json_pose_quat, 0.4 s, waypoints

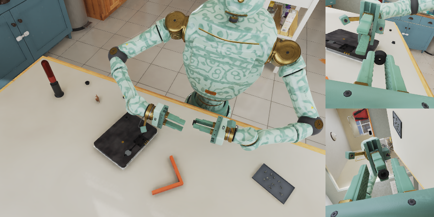R 486 -60 910, 1 100 -10, 0 -10 -100, 38. L 449 0 909, -1 -99 -10, -100 1 -2, 19. Base. Camera 1016 45 1671, -59 -21 -78, -39 92 4
{"right": {"position": [0.486, -0.060, 0.910], "rotation": [0.671, -0.741, 0.004, -0.003], "gripper": 0.038}, "left": {"position": [0.449, 0.000, 0.909], "rotation": [0.472, 0.517, -0.532, 0.476], "gripper": 0.019}, "base": [0.000, 0.000, 0.000]}

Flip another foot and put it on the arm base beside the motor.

{"right": {"position": [0.470, -0.043, 0.912], "rotation": [0.705, -0.709, -0.002, 0.004], "gripper": 0.039}, "left": {"position": [0.469, 0.010, 0.912], "rotation": [0.499, 0.498, -0.502, 0.501], "gripper": 0.016}, "base": [0.000, 0.001, 0.000]}
